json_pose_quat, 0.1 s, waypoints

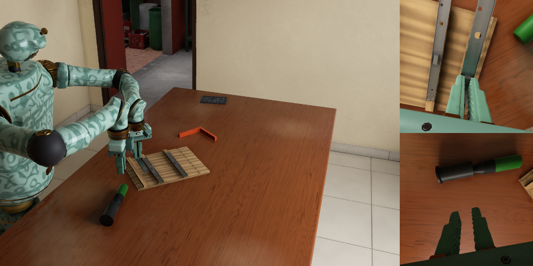R 470 -140 194, 0 0 -100, 0 100 0, 17. L 469 114 101, -1 1 -100, -87 -49 0, 7. Base. Camera 792 -1332 937, -5 89 -45, 100 6 1
{"right": {"position": [0.470, -0.140, 0.194], "rotation": [0.002, 0.001, -1.000, -0.001], "gripper": 0.017}, "left": {"position": [0.469, 0.114, 0.101], "rotation": [0.001, -0.863, 0.505, 0.005], "gripper": 0.007}, "base": [0.000, 0.000, 0.000]}

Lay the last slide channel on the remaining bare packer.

{"right": {"position": [0.470, -0.139, 0.194]}, "left": {"position": [0.469, 0.114, 0.078], "rotation": [0.000, -0.862, 0.507, 0.003], "gripper": 0.000}}
